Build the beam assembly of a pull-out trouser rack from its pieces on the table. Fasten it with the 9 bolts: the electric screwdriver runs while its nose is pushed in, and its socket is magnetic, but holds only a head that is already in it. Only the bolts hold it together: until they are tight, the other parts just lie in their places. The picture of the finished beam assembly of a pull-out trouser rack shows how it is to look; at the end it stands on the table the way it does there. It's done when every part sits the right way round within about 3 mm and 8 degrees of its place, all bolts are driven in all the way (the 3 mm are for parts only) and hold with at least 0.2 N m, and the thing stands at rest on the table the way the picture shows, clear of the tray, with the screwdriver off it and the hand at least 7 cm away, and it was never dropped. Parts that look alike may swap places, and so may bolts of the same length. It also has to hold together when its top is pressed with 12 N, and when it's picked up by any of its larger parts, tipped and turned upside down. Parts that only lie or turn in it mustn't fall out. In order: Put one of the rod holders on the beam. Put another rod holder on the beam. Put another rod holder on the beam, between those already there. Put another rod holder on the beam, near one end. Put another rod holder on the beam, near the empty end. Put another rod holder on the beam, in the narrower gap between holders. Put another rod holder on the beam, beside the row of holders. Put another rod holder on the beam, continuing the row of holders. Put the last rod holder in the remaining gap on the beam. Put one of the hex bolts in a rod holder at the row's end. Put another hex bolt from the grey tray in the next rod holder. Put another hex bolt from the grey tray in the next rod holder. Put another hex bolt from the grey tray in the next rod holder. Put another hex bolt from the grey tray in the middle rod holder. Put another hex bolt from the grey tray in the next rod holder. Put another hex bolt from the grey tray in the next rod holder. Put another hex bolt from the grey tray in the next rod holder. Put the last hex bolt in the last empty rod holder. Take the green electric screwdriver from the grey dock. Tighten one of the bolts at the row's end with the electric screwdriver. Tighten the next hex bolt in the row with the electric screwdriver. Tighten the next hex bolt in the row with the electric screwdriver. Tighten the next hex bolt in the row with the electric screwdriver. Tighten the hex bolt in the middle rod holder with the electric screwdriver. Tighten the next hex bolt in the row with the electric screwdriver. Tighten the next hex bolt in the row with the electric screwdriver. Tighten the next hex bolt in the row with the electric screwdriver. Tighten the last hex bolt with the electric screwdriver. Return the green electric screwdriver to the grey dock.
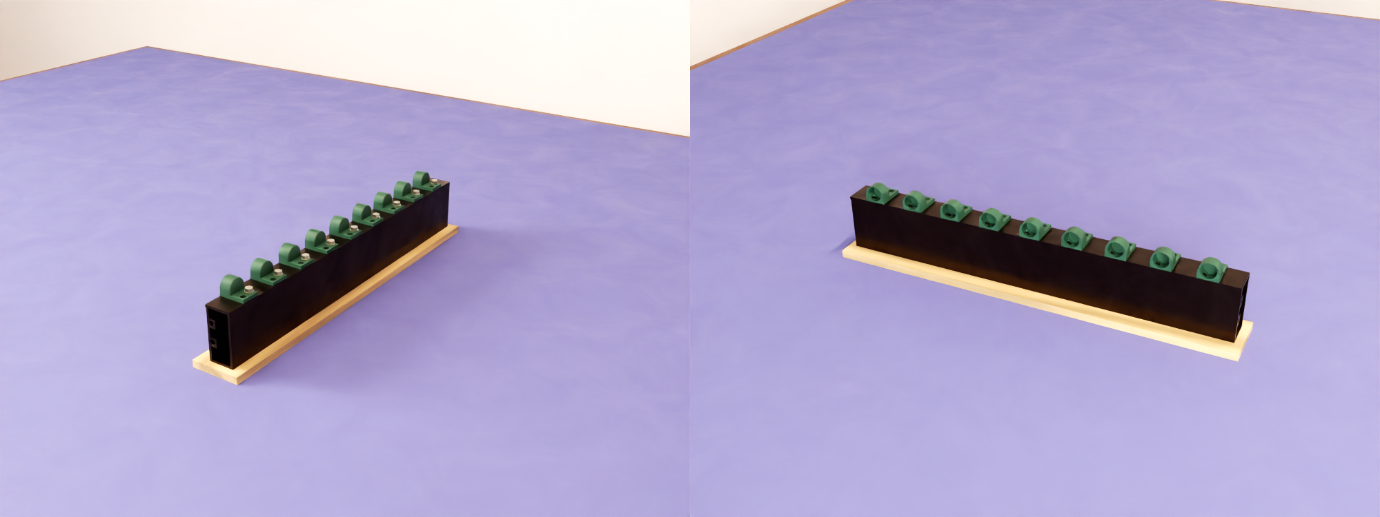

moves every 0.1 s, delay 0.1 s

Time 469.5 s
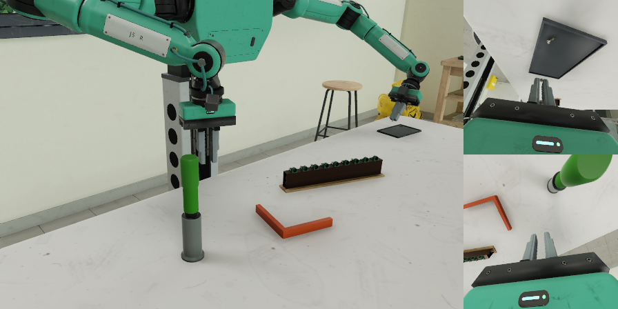C522 R487591459500600500406500466015e401504475 L655617635451577459564500423006e619525704

L477476463507519489500
L476481461506520488500
L476485460505520488500
L477487459504521487500
L477490459503521486500
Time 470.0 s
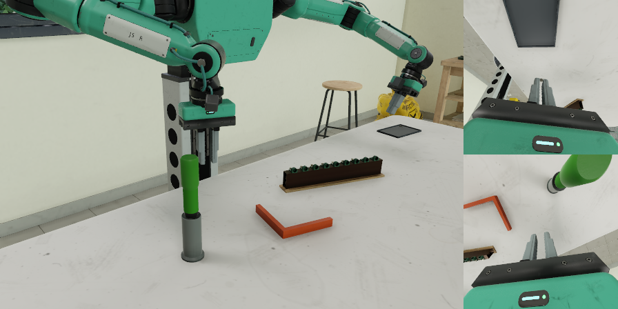C522 R487591458500600500406500466015e401504475 L644606615459590485533499406006e621526701

L476491459503521485500
L475492459502521485500
L474494458500522485500
L473496457499523485500e509522464
L473496456498522485500
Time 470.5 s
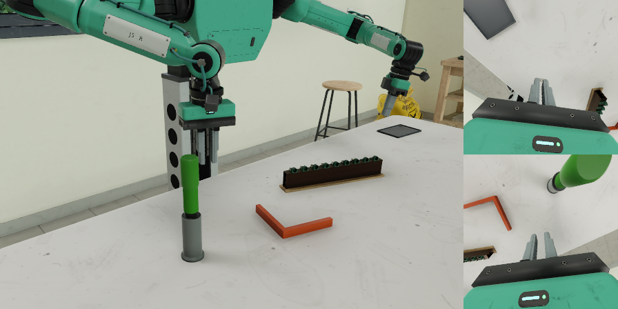C522 R487591458500600500406500466015e401504475 L631603593482598500493499400006e626538687

L474495455496522485500
L474496455494523485500
L473498456493524485500
L471501456492524485500
L471502454491524486500
